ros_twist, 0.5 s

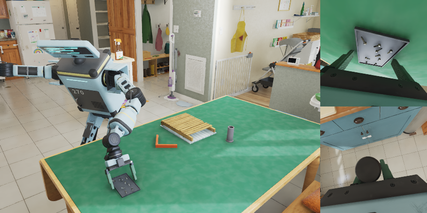R 663 -598 300, 40 -24 -88, -51 -86 0, 36. L 637 596 18, 31 45 -84, -82 57 0, 108. Base. Camera 1484 1120 804, -86 -34 -37, -37 93 0

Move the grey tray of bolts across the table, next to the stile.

right_twist: {linear: {x: 0.000, y: 0.000, z: 0.000}, angular: {x: 0.00, y: 0.00, z: 0.00}}
right_gripper: {position: 0.026}
left_twist: {linear: {x: 0.000, y: 0.000, z: -0.003}, angular: {x: 0.00, y: 0.00, z: 0.00}}
left_gripper: {position: 0.068}
cmd_vel: {linear: {x: 0.000, y: 0.000}, angular: {z: 0.000}}
